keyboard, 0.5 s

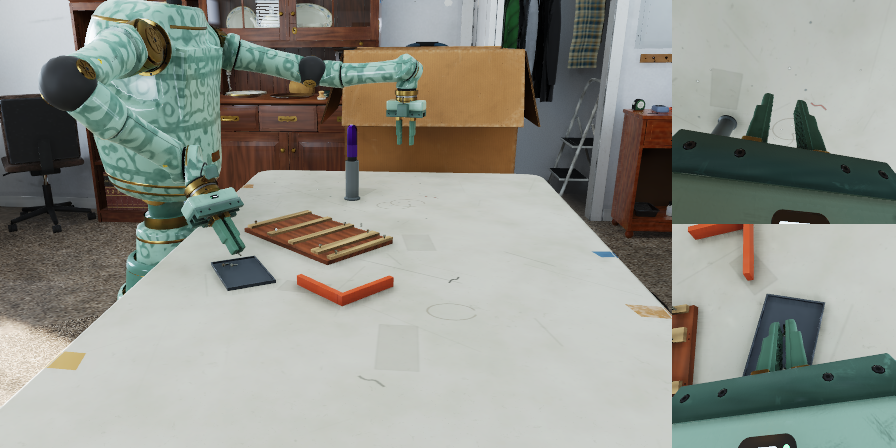R -203 397 1114, 53 70 -48, -68 1 -73, 6. L 208 306 1801, 0 100 0, 92 0 -38, 26. Base. Camera 458, 0 30 95, 100 1 0

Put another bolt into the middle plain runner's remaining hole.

R> d25 r4 w69 i14 e27 j8 x6
